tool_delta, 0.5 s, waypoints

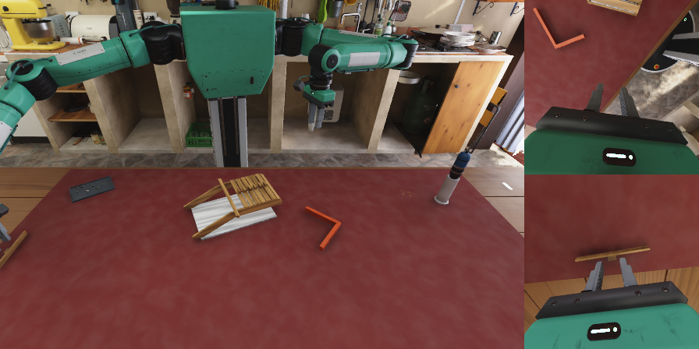R -765 654 532, 0 100 0, 7 0 -100, 32. L 183 421 868, -1 100 0, -42 0 91, 32. Base. Camera 700, 0 60 80, 100 -1 0

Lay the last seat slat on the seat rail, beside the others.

R494500523500500501500 L500500500500500500500 B500500500
